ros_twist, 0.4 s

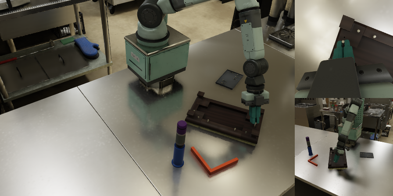R 552 105 73, 39 -16 -91, -47 -88 -5, 6. Camera 972 -708 882, -63 42 -65, 56 83 0

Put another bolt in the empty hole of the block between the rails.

twist: {linear: {x: 0.014, y: -0.005, z: -0.008}, angular: {x: -0.03, y: -0.06, z: -0.03}}
gripper: {position: 0.000}
